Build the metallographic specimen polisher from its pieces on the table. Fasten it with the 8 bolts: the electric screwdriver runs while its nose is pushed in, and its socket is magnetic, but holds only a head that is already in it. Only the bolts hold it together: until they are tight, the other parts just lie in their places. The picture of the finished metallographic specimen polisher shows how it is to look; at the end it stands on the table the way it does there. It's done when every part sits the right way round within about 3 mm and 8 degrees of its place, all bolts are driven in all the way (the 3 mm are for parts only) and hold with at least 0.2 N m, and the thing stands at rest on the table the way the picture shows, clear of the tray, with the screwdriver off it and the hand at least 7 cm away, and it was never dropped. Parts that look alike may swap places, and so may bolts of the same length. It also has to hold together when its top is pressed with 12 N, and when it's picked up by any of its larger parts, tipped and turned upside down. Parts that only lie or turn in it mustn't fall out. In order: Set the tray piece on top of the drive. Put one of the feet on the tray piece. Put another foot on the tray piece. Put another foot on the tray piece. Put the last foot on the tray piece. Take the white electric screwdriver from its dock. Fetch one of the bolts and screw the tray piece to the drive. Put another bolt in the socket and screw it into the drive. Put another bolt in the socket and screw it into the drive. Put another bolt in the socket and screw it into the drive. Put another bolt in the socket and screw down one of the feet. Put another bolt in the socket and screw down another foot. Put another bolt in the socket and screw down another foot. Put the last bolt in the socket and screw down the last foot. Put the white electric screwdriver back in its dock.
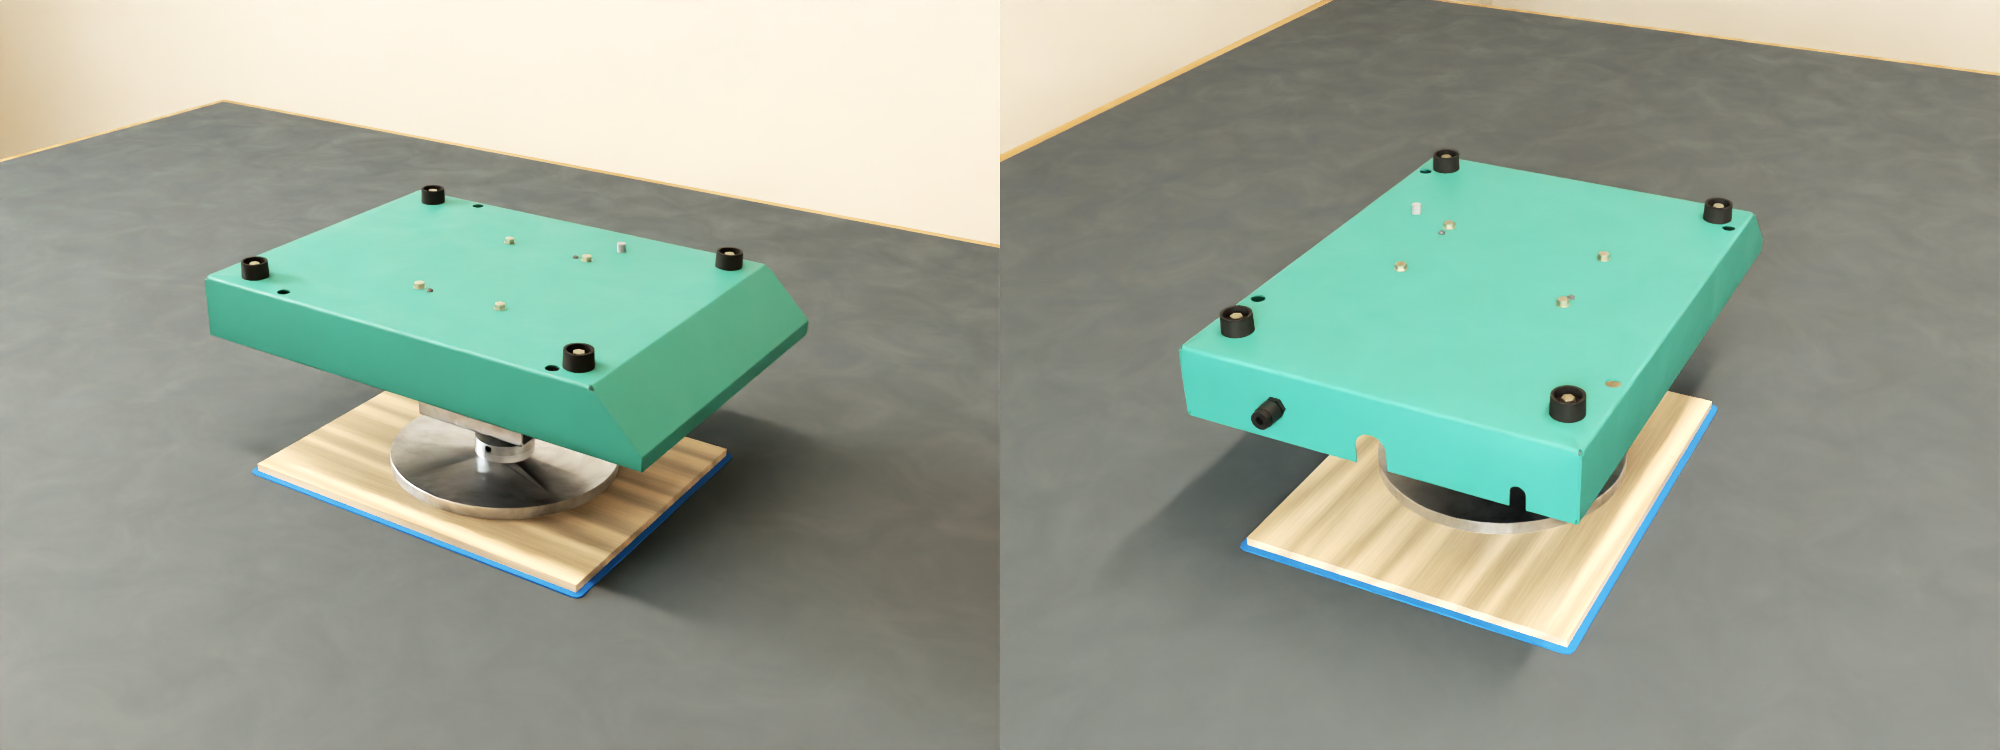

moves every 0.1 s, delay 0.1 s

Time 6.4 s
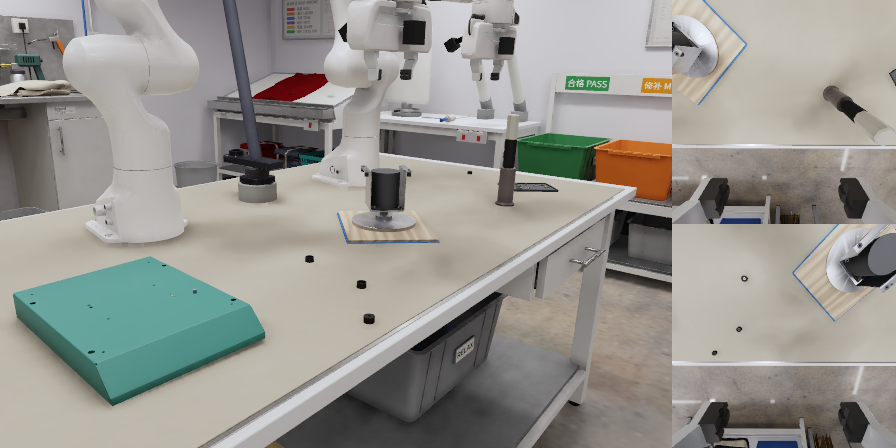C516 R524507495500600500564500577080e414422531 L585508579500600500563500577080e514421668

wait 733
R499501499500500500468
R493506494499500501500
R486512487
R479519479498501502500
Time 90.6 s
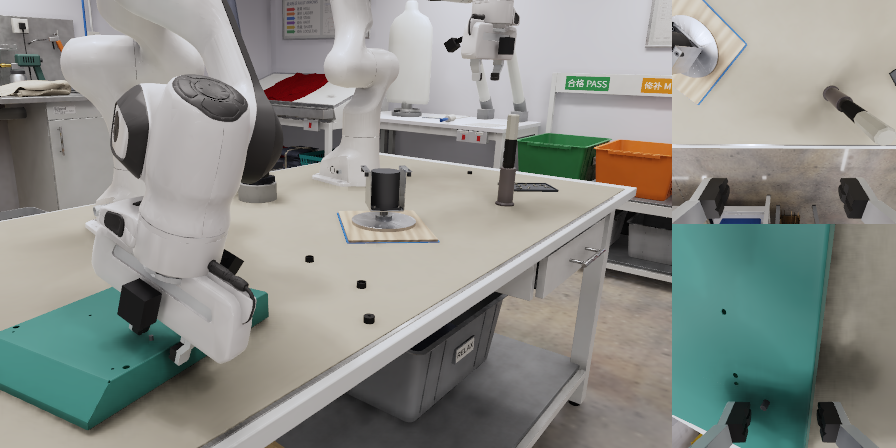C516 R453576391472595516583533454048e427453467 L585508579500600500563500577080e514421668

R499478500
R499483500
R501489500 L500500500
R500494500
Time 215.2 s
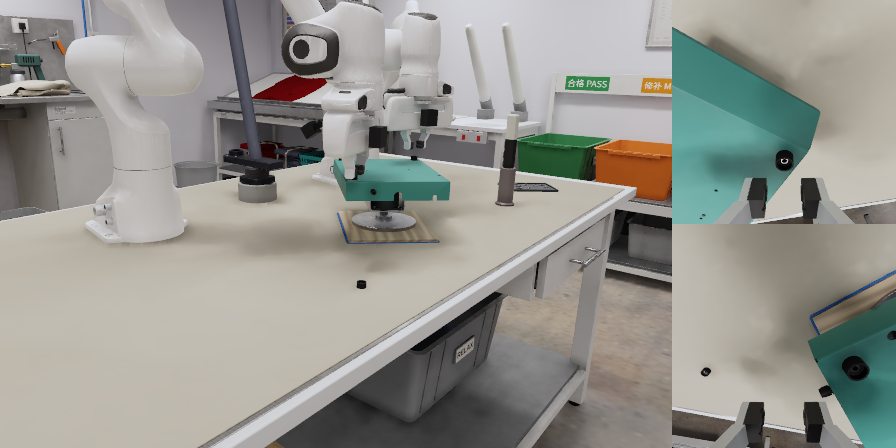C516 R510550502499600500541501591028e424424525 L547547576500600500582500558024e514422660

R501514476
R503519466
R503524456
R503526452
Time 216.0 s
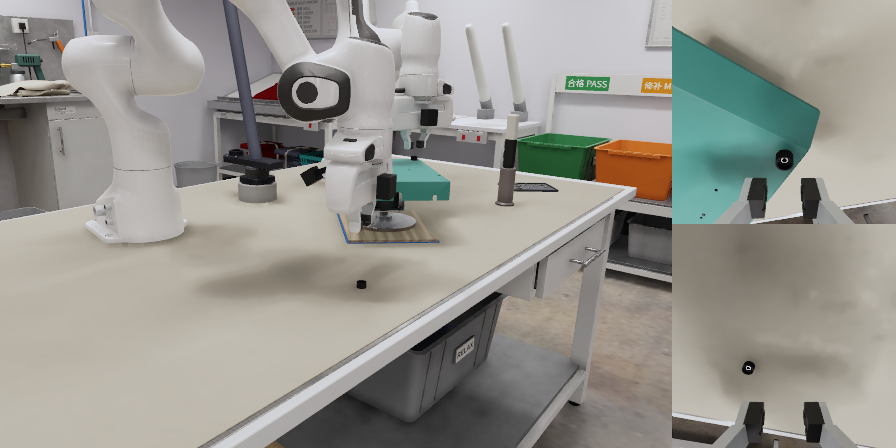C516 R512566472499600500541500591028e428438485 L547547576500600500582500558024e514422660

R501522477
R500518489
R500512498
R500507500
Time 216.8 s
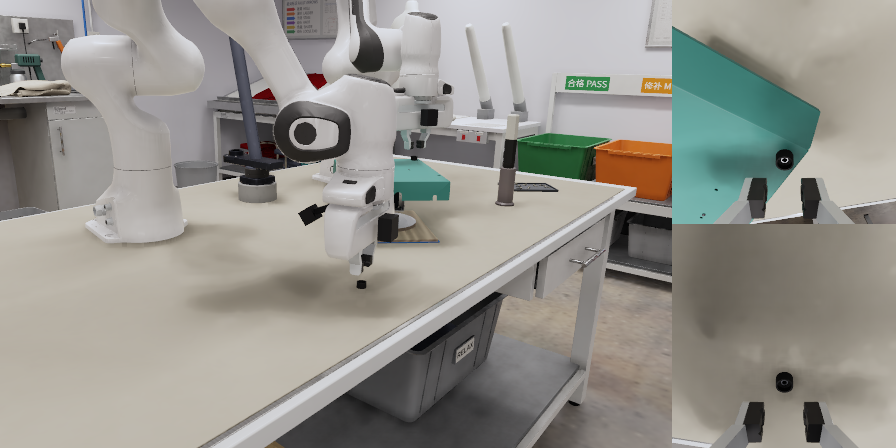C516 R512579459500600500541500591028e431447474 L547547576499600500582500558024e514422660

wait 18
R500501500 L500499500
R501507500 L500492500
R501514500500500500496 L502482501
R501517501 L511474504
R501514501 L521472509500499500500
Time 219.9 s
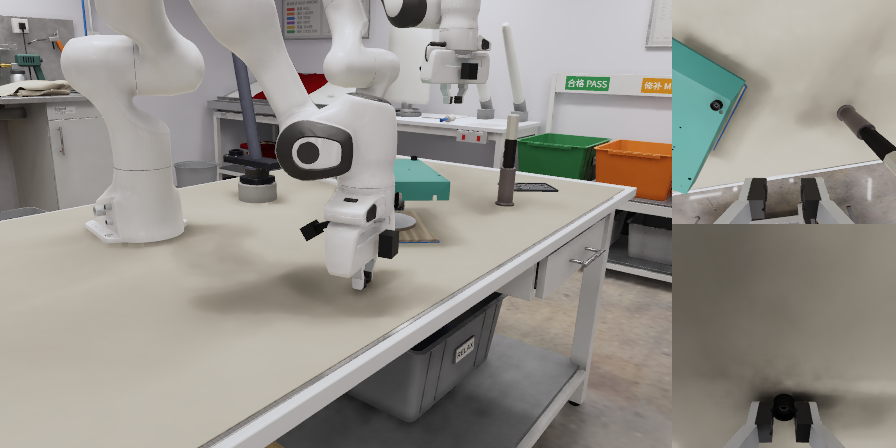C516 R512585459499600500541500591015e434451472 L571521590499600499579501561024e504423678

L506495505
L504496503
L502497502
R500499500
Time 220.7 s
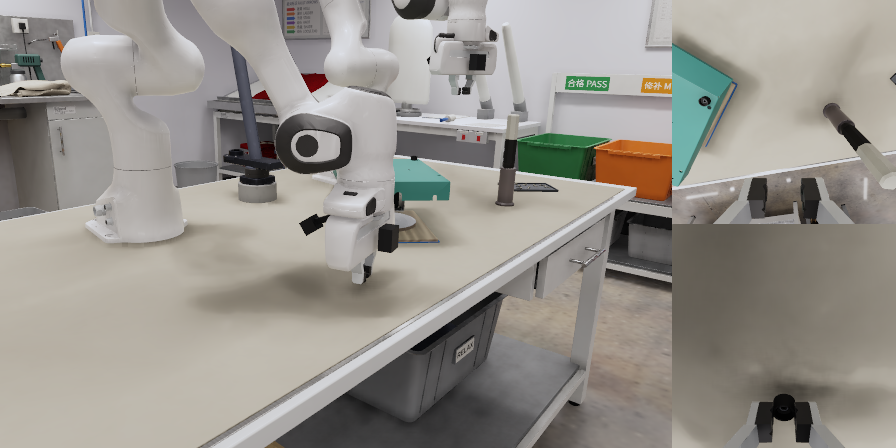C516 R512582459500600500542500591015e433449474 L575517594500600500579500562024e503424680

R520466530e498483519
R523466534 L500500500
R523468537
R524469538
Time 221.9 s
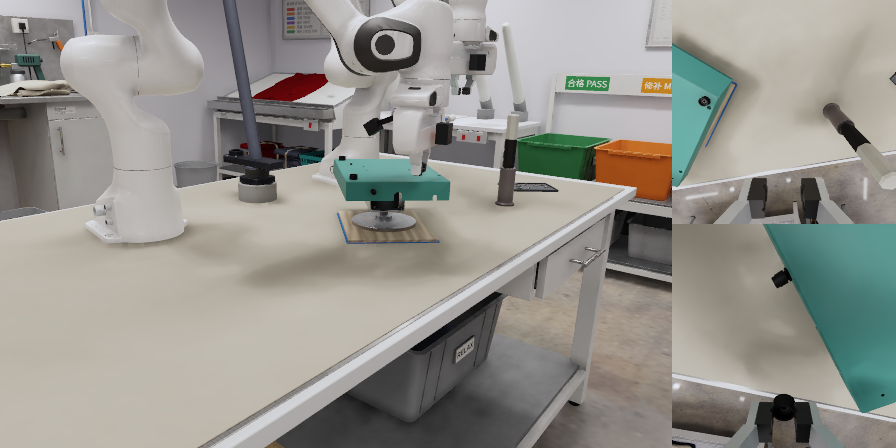C516 R540547504499600500541501591015e438436495 L575517594500600500579500562024e503424680

R525495538
R519501529e517511500
R511507517
R504511507
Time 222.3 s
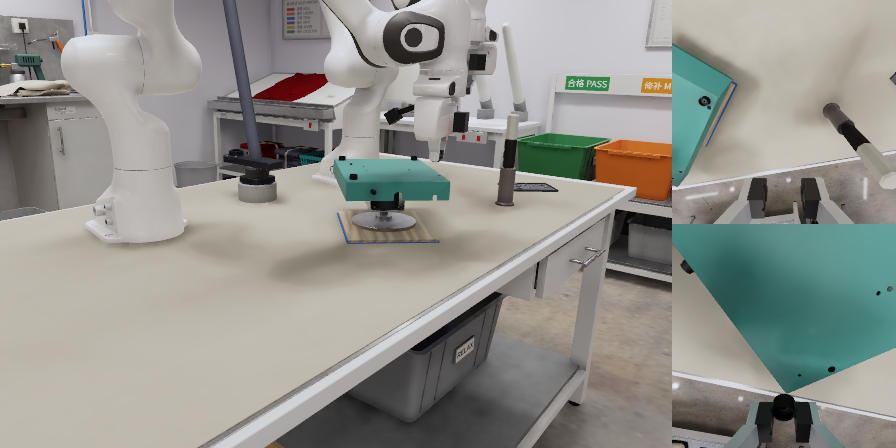C516 R549544518499600500541501591015e446440497 L575517594500600500579500561024e503424680

R501509502
R501505500
R501502500
R500502500
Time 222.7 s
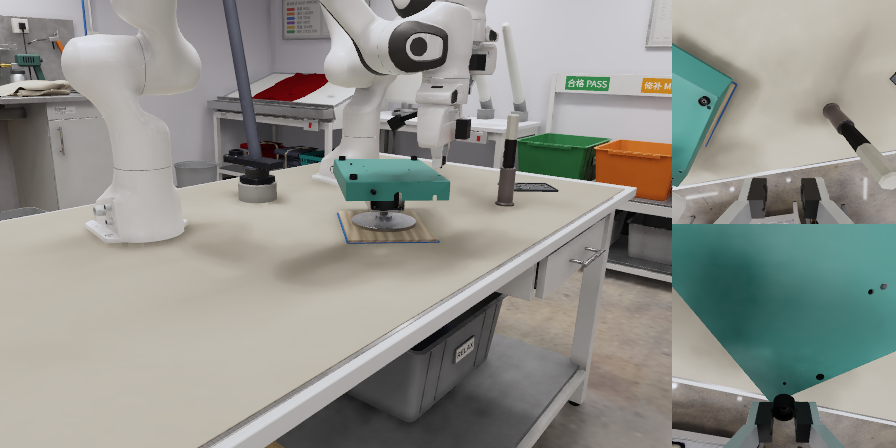C516 R552548521499600500541500591015e449442496 L575517594500600500579500562024e503424680

R500501500
hold
hold
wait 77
R500501500500500500509 L502500499499500500531
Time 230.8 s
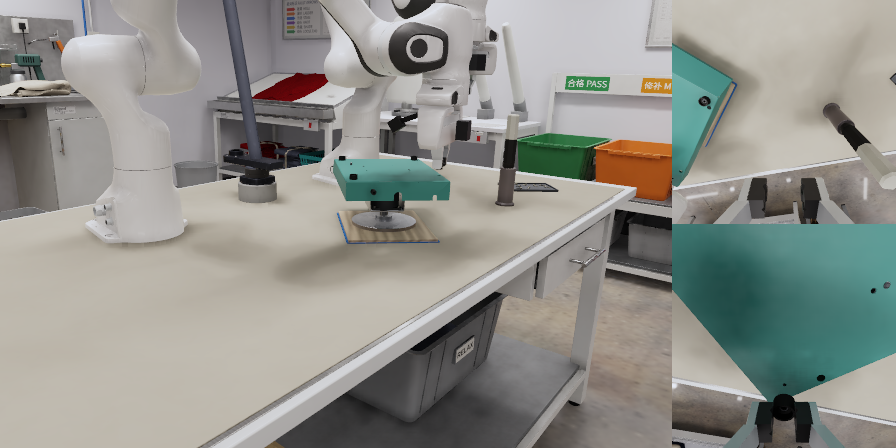C516 R552548521499600500541500591015e449442496 L575517594500600500579500561024e503424680

R501505500 L508499495497502499500
R502510499 L517499490495506498500
R501511499500500500509 L528498483493509496500
R501508500500500499509 L536498478491511495500
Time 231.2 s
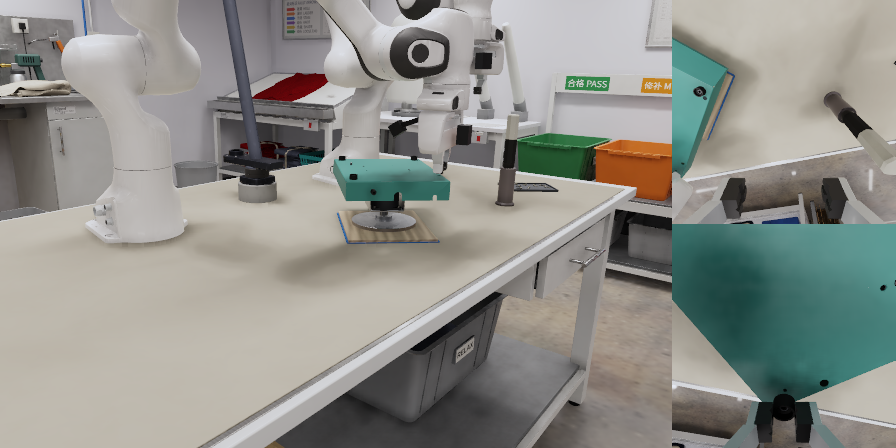C516 R552551521499600500542501591015e450444496 L580517591502600495582501557055e505423678

R500505501 L541497476489513495500
R500503500500500500500 L542498476488513495500
R500502500500500500509 L542498477487513494500
L540498477487513494500
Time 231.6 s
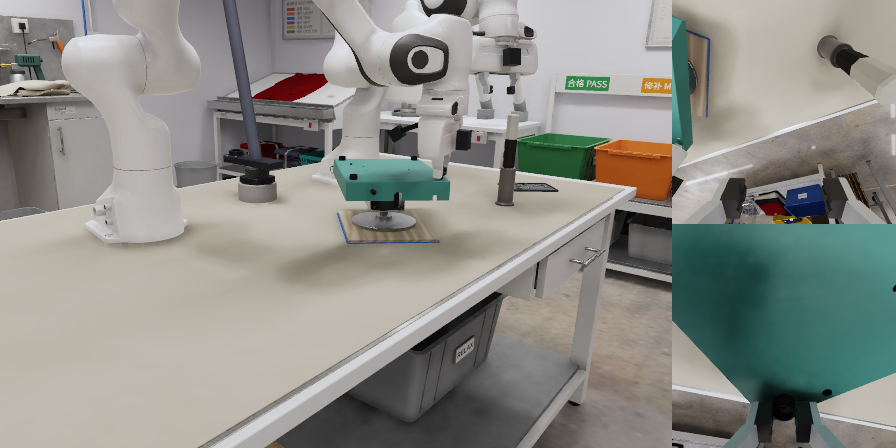C516 R552553521500600500541500591015e451445495 L597516581506598479592503540055e516421671

L539499480487513495500
R500500499500500501515 L537501483487513496500
R500500500500500501509 L535502487487513497500
R500500500 L532503491487513498500
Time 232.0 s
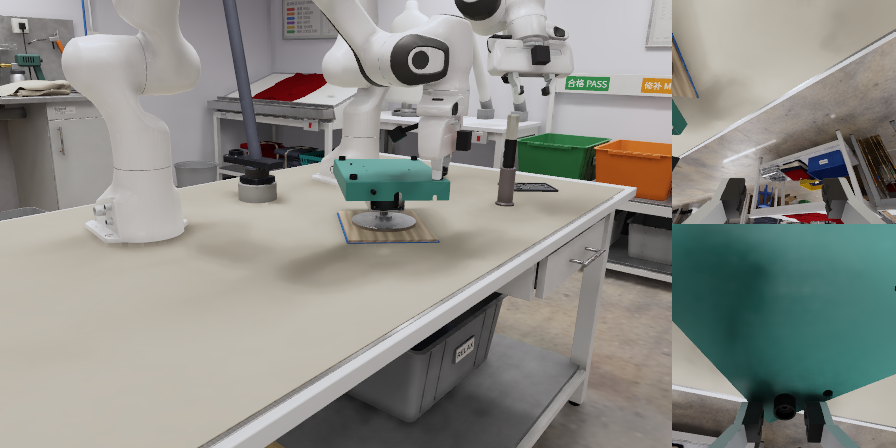C516 R552553521499600500541501591030e451445495 L613516573506592460598502521055e526422662

R500500500500500500497 L529505495486513499500
L527506498486513499500
R500500500 L527506499487513499500
R500500500500500500497 L527506500487513500500
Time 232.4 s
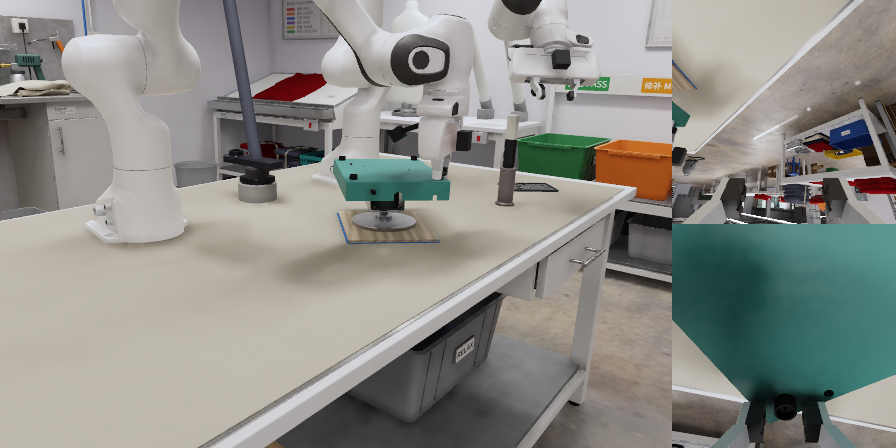C516 R552553521499600500541501591026e452445495 L624517571499584445600503502055e535424654

L524507502486513501500
R500499500 L521507505486512502500
R500497501 L515508508487513503500
R500494500 L510511511487513504500
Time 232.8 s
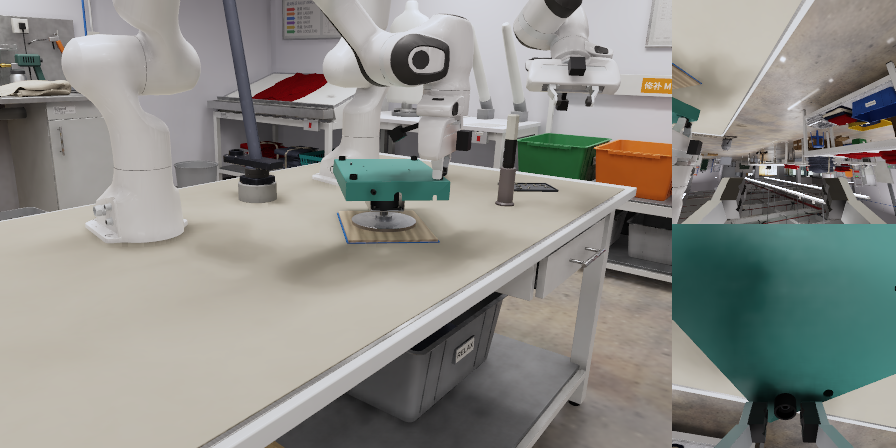C516 R552553521499600500541501591023e451445495 L634520572487572432598502483055e544428647

R499489500 L507512515487513505500
R499483500500500500532 L504512517488513505500
R500477502500499500500 L503512518488513506500
R502473504500498500500 L501514518488514506500
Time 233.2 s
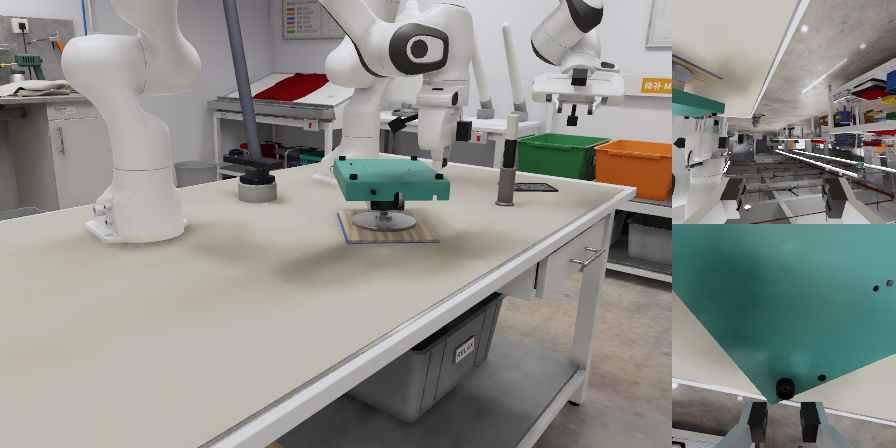C516 R552547521500600500541501591023e449443497 L638525578467556424592502461055e554433644

R506466511500492500500 L499516519488514507500
R509459518500487500500e495494505 L497516520488513507500
R511455524501483500500 L493518522489513508500
R511455524501482501500 L489519524490514509500
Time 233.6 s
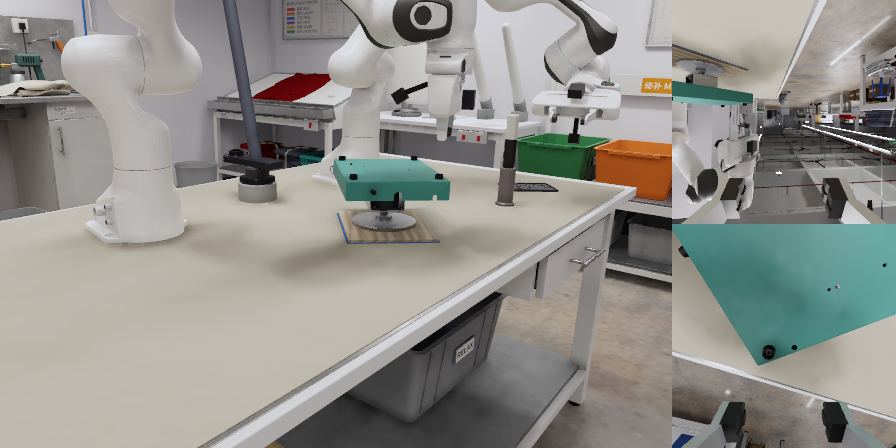C516 R554532527500600500528500596055e446439500 L637532586448539424583501444055e567441642

R512453525500481501500 L484521526490514510500
R511453526500482501500 L481522528491514510500
R512454526500482500500 L481522528491514511500
R513456526500482500500 L481521526492514511500
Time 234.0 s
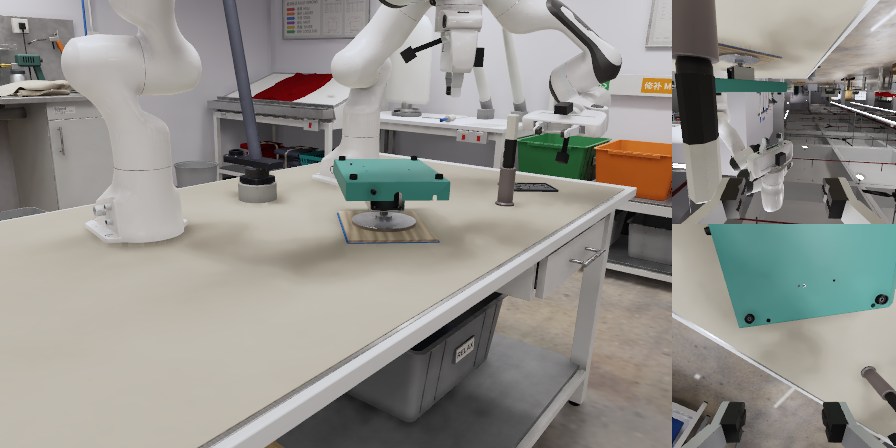C516 R559513537500600500502500600055e446437503 L630540597430521432569501428055e578451643

R513456525500483500500 L482522525492513510500
R511459523500484501500e514508506 L483519522492512509500e518529499
R507470517500488501500 L487515517495510507500
R504484510500493501500 L492509510497507505500
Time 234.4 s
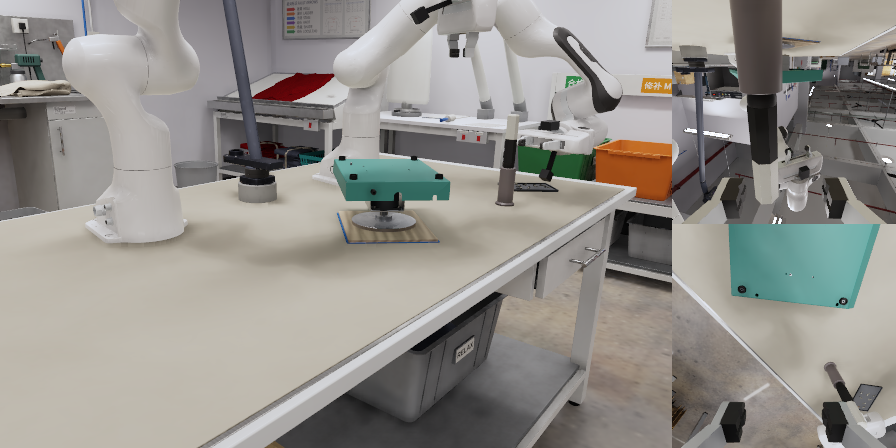C516 R564495547500600500477500597055e450439507 L623549606417504444556500417055e586463644

R503492506500497500500 L496505505
R502496504500498500500 L498504503499502502500
R501497502 L498502502
hold
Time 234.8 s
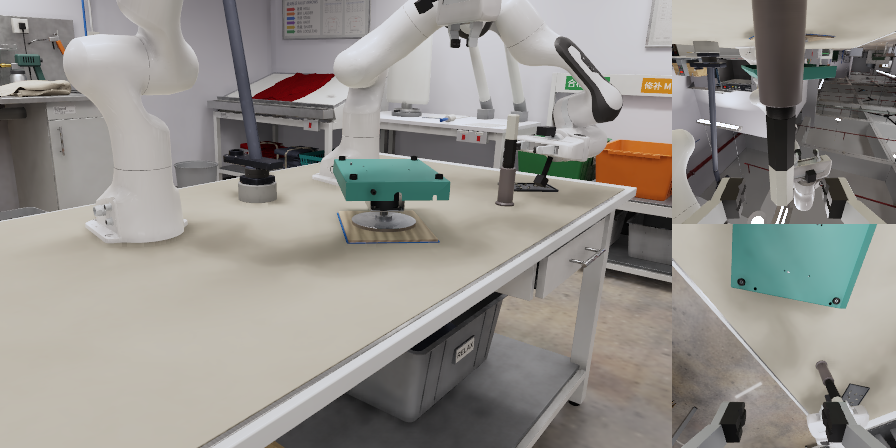C516 R565491550500600500472500596055e452440508 L622551609414499449551500414055e589468644

hold
R500500500
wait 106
L497500499
L491500495500501500500
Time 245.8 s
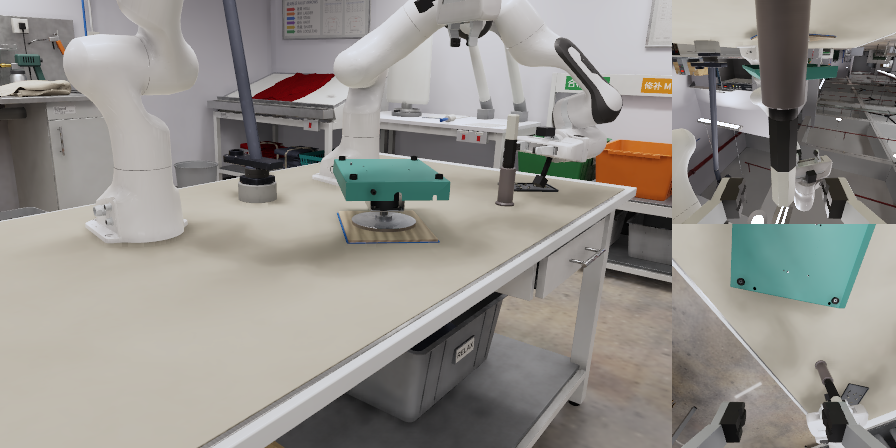C516 R565491550500600500472500596055e452440508 L621551609414499449551500414055e589468644

L485500491500502500500
L480499489500502500500
L480499490
L483498490500501499500
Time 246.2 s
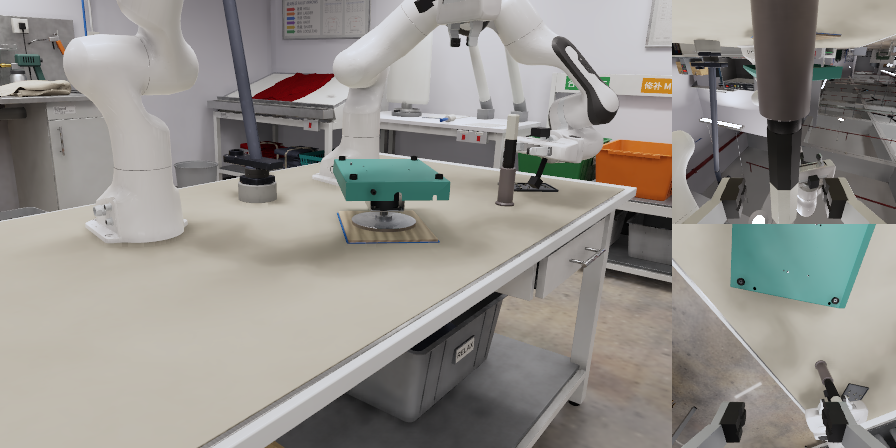C516 R565491550500600500472500596055e452440508 L616551606413499450550500413055e587465642

L486500492
L487500493
L490501496
L495500498
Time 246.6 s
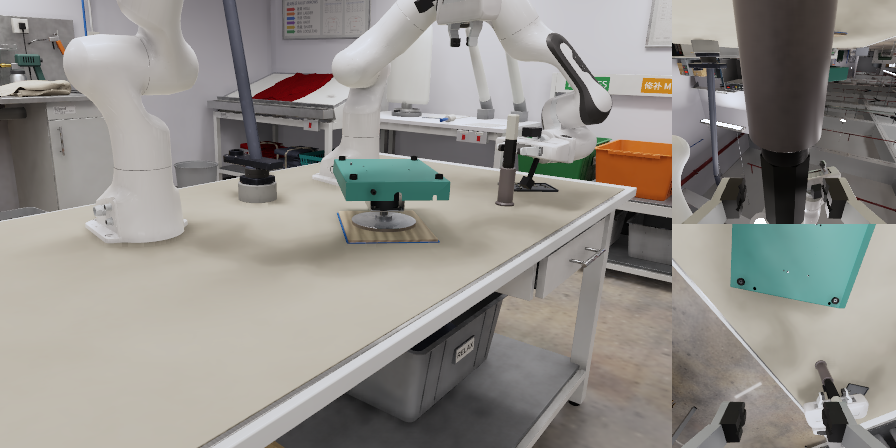C516 R565491550500600500472500596055e452440508 L609551602413500451549500413055e584461641

hold
hold
L500500500500500500460
L500500500500500500460
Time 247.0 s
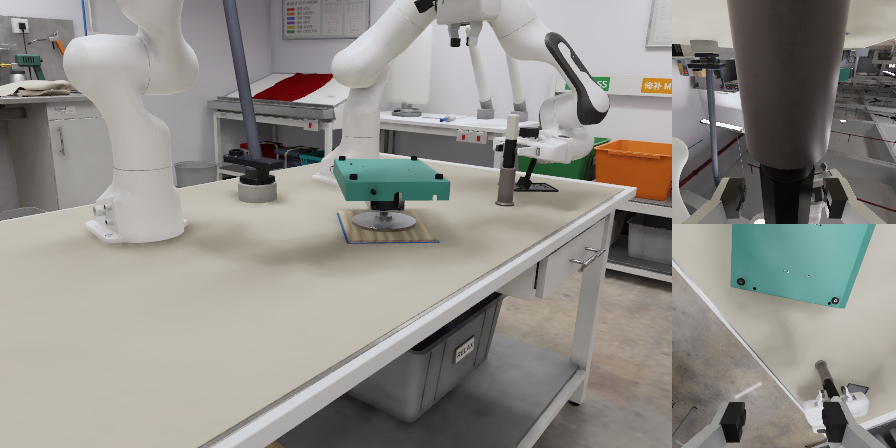C516 R565491550500600500472500596055e452440508 L608551602413500451549500413055e583460640

L500500500500500500460
L500500500500500500460
hold
hold
L500495501
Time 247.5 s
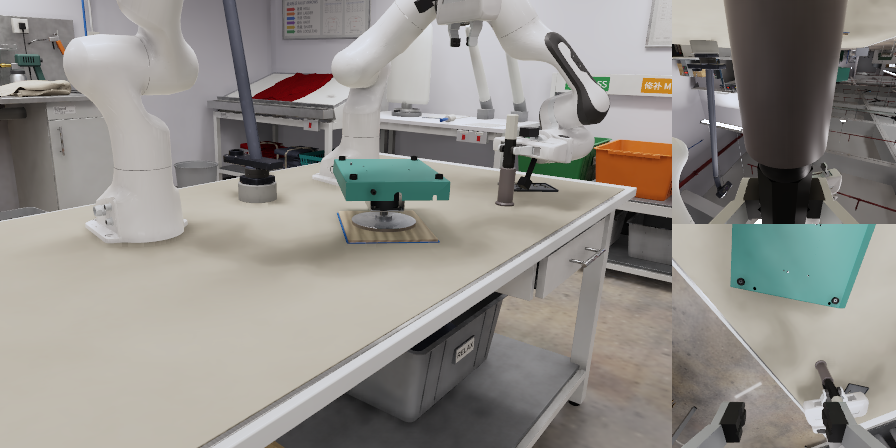C516 R565491550500600500472500596055e452440508 L608551601413500451549499413029e583460640

L500485502
L501473502
L502464500e487480503
L501461499
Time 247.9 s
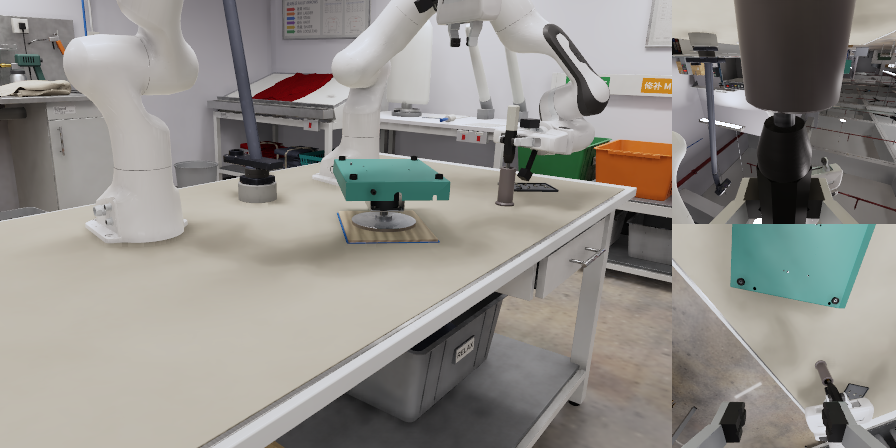C516 R565491550500600500472500596055e452440508 L608543602413500451549500413028e581457642

L499459498
L499460499
L499459499
L495465494500501501500
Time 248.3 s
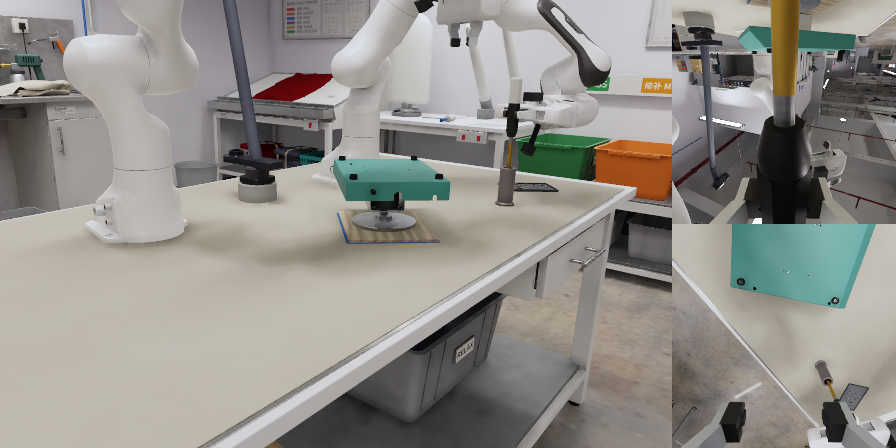C516 R565491550500600500472500596055e452440508 L608527601413500451549500413028e574448644

L486475484500502500500
L475487473500504500500
L468495465499505500500
L464501460500505500500
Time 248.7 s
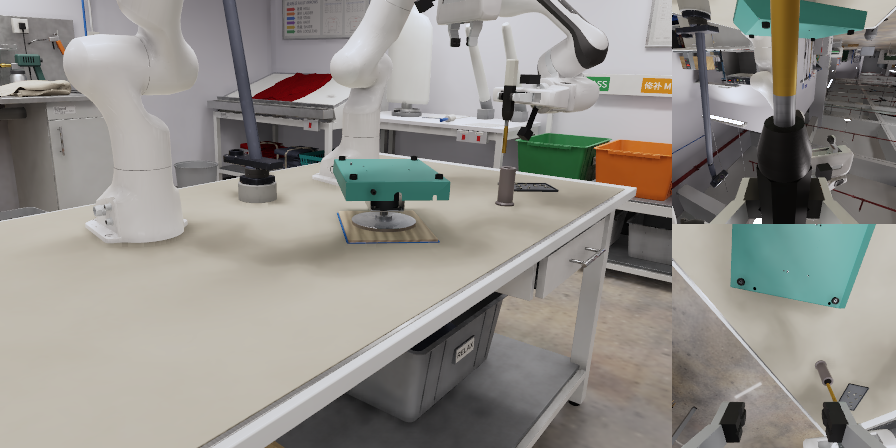C516 R565491550500600500472500596055e452440508 L602518595412500453547500412028e567441645

L462504459500505500500
L463504459500504500500e486496484
L464504459500505500500
L465503458500505500500
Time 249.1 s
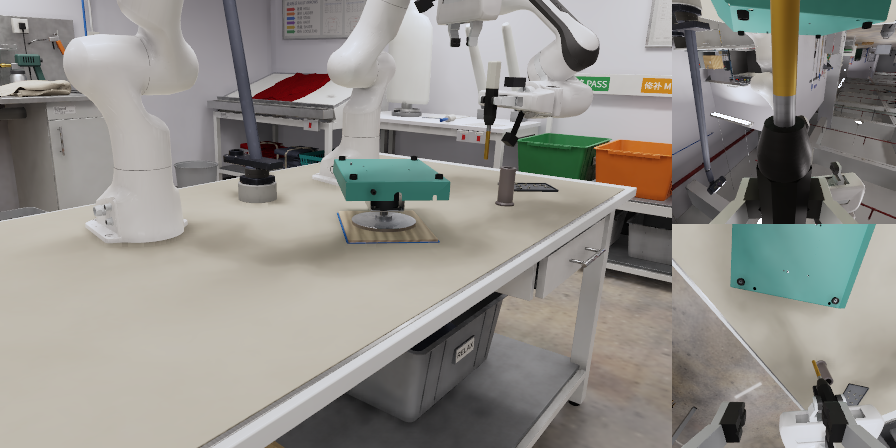C516 R565491550500600500472500596055e452440508 L587519578408499460540500408028e562439639

L465503458500505500500
L465503459500504499500
L467503460500504499500
L473503466500503500500
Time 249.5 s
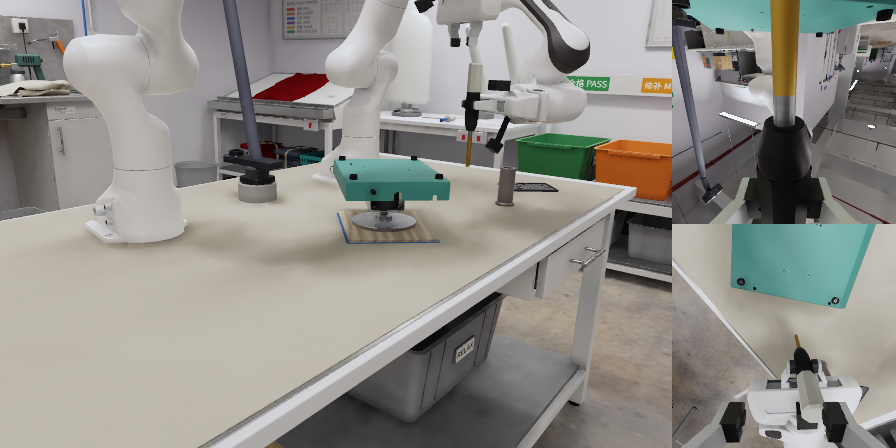C516 R565491550500600500472500596055e452440508 L570521559405500468532500405028e558440633

L481502477500502500500
L490501488500501500500
L495500494
L497500496
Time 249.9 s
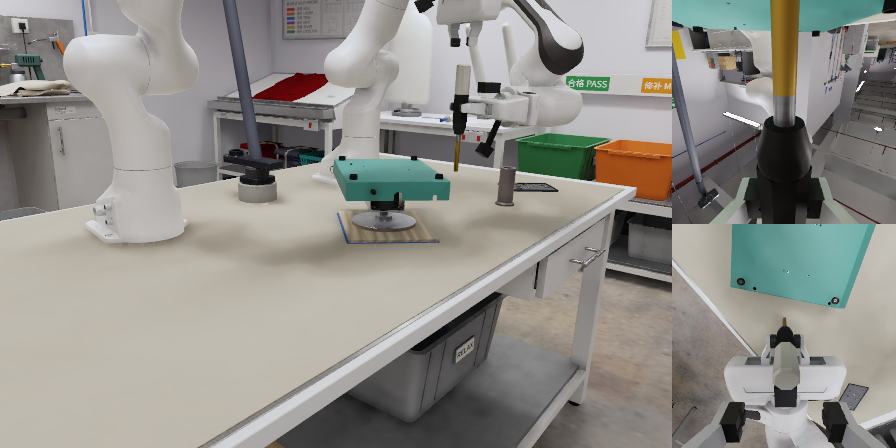C516 R565491550500600500472500596055e452440508 L563521550404500471529500404028e556441629

L498499497
hold
hold
L500500500
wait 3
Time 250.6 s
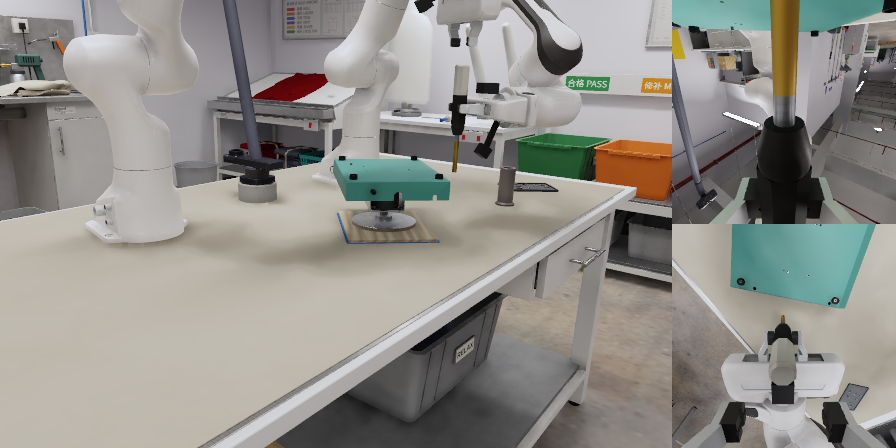C516 R565491550500600500472500596055e452440508 L562522549404500471529500404028e556441628

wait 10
R500504500
R501513499
R501521498
R501525499
R501524500
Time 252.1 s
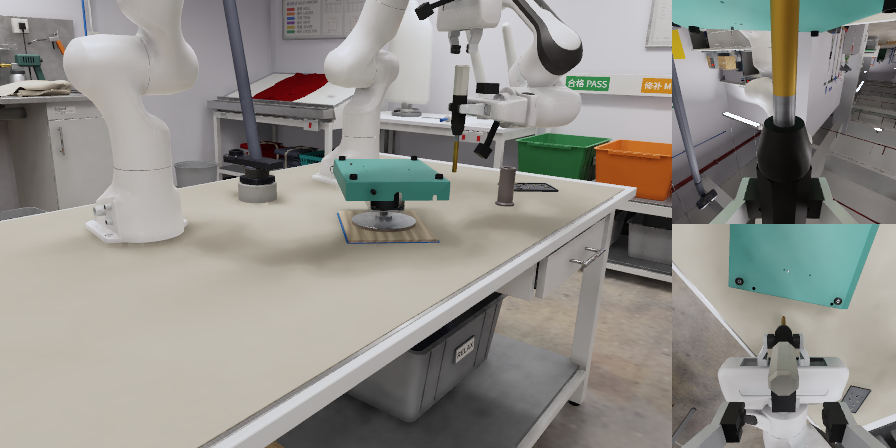C516 R565496550499600500472500596055e453441507 L562522549404500471529500404028e556441628

R500523501
R500521501
R500519500
R500515500
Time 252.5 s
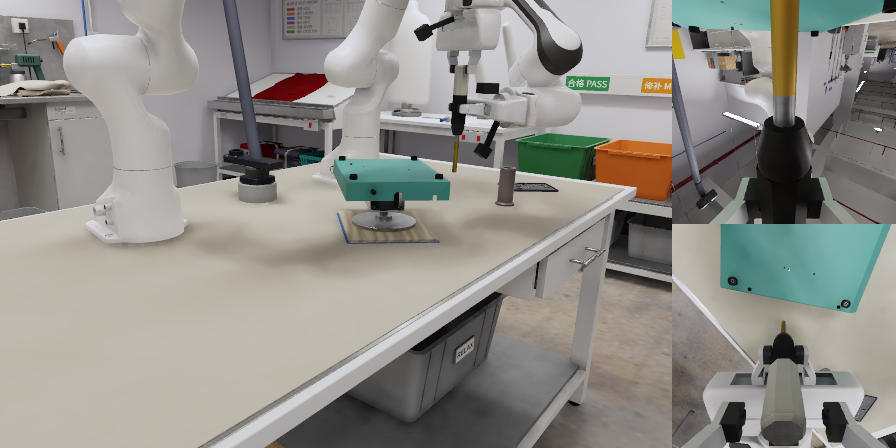C516 R565505550500600500472500596055e454442506 L562522549404500471529500404028e556441628

R500507500
hold
hold
R500500500500500500460
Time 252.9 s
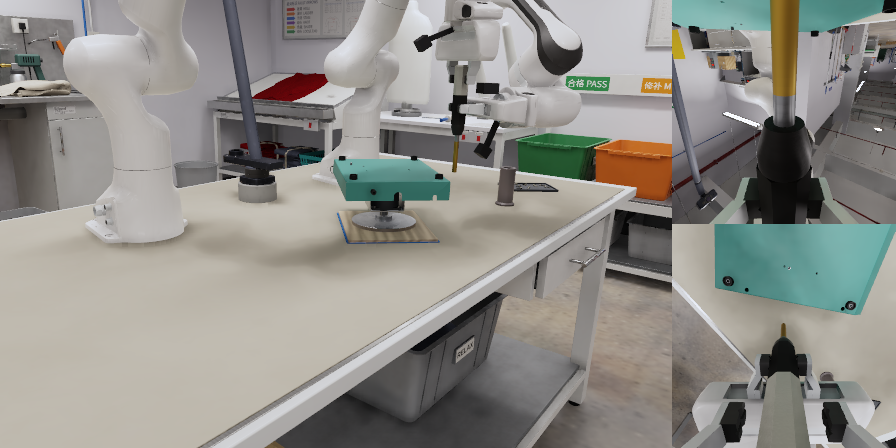C516 R565509550500600500472500596055e454443506 L562522549404500471529500404028e556441628

R500500500500500500460
R500500500500500500460
R500500500500499500460
R500500500500500500466
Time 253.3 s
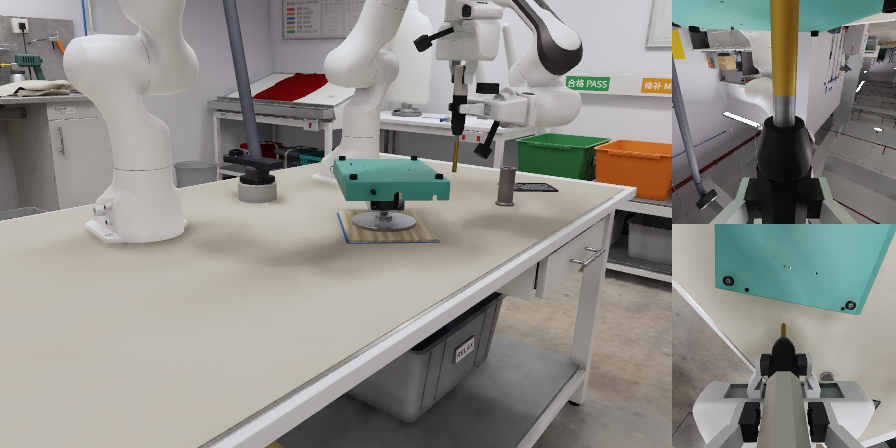C516 R565509550500600500472500596034e454443506 L562522549404500471529500404028e556441628

R500500500500500500500
Re501502497
hold
hold
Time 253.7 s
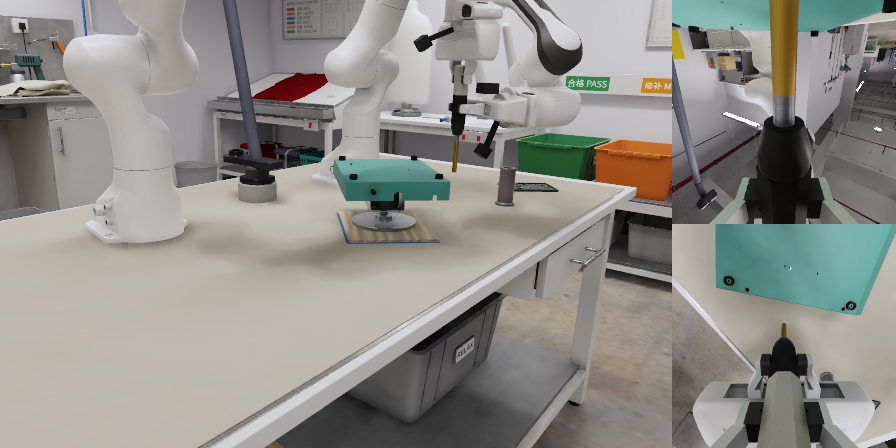C516 R565509550500600500471500596028e455443505 L562522549404500471529500404028e556441628

hold
R500500500
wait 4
L500499500500500500527
L500500500
hold
hold
hold
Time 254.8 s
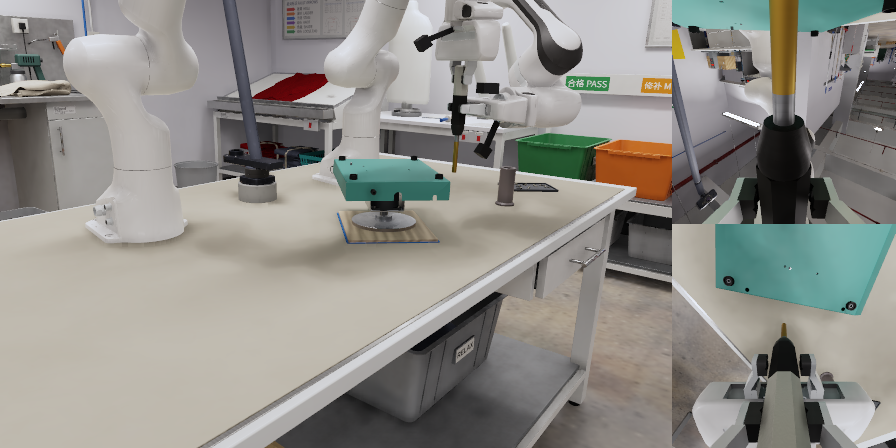C516 R565509550500600500471500596028e455443505 L562522549404500471529500404042e556441628

hold
hold
L506500502
L516499505
L526499508
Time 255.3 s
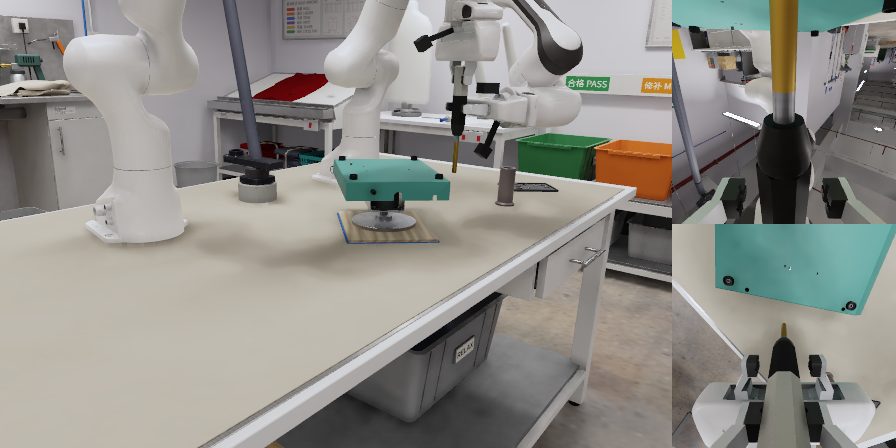C516 R565510550500600500471500596028e455443505 L563522549404499471529500404055e556441628

L532499511500500500469
L533502515500502498500
L530506520501505494500
L524509525502508491500e505505498
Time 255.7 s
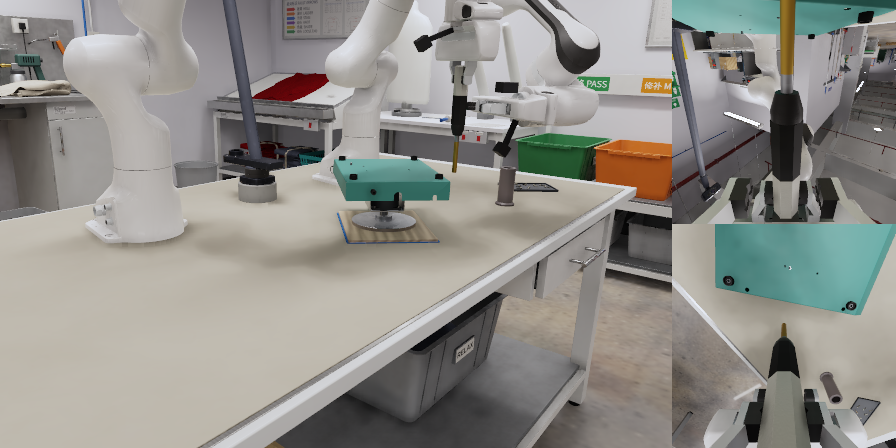C516 R565509550500600500471500596028e455443505 L575522554404501472528500404038e562444629

L521512530502511488500
R500494500 L519513533502512486500
R500487500 L519513533502512485500
R499480500 L519514533502513485500
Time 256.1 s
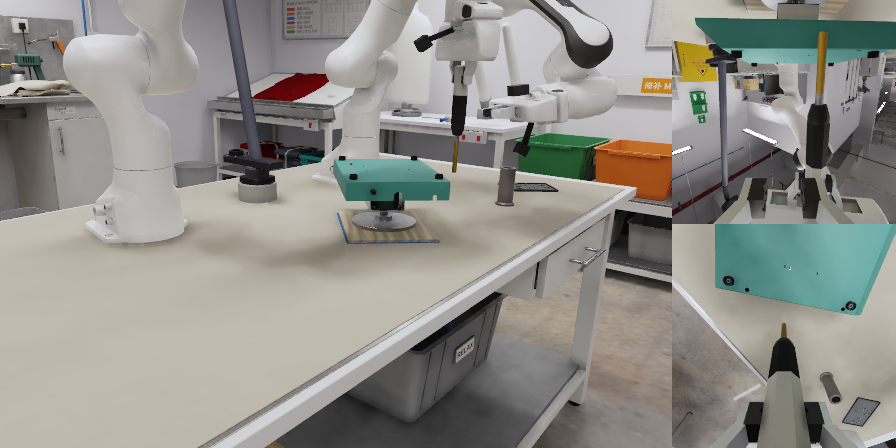C516 R565509550499600500471500596028e455443505 L585526566403517485515499401024e563446629

R499477500 L518515534501513485500
R499478501 L518516534500513485500
R499484501 L519515534499513485500
R500490500 L519516534499513485500
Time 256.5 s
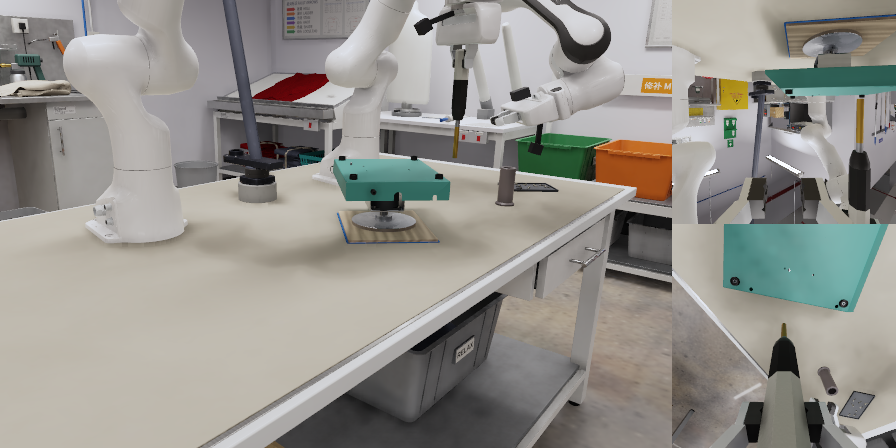C516 R565500550500600500471500596028e453441507 L593532580407538502497499400024e563444630

R500494499 L520515534499512485500
R500495500 L520515533498513485500
L520514532497513485500
R500498500 L520513532496513485500
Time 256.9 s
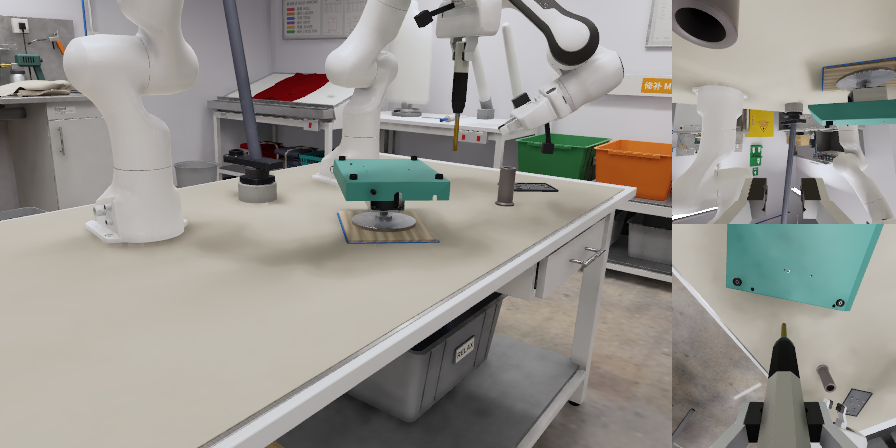C516 R565498550500600500471500596028e453441507 L601539594419556517480499402024e561441633

L520514533496512485500e487488509
L520515533495512485500
L519515532494513486500
L519515533494513486500
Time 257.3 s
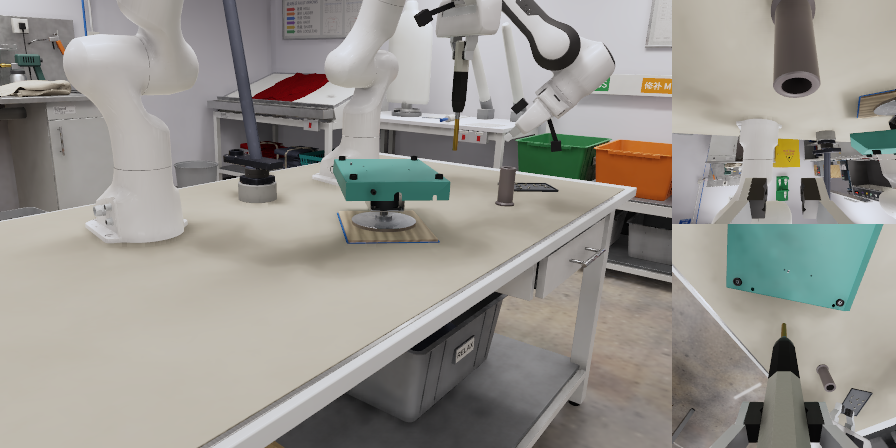C516 R565497550500600500471500596028e453441507 L610545608435572525463499407024e557437637

L519515532493512486500
L521514532493512486500
L521514532492512487500
L521514531491512487500
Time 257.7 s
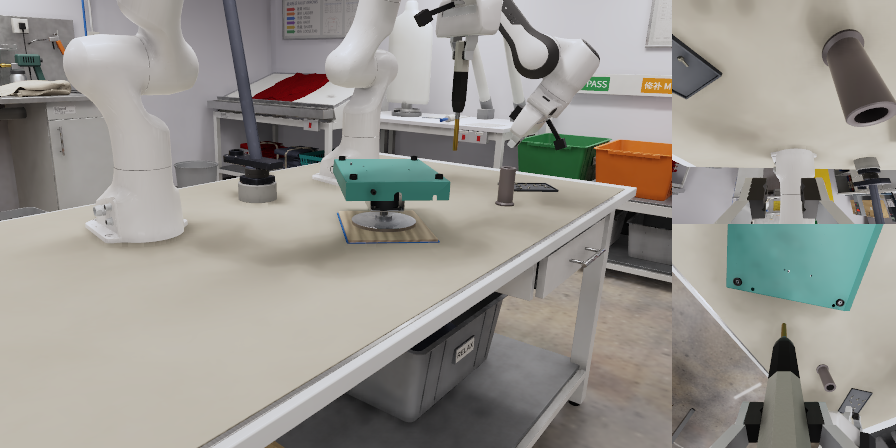C516 R565497550500600500471500596028e453441507 L618551622455585527447499415024e554433643

L521513532491512487500
L520513532491512488500
L521514532490512488500
L518513528491510490500e506499519
